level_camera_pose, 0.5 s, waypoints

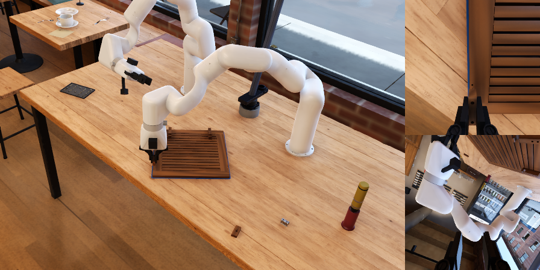R -201 896 1567, 74 1 -68, 59 49 64, 31. L -132 1069 1265, 0 100 0, 100 0 5, 9. Camera 1137, 3 60 80, 100 -6 0
R450724642574501432559549564031 L467767566500600500600500505009

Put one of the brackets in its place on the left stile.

R449724642573500432559550564031 L467771566500600500600500505000
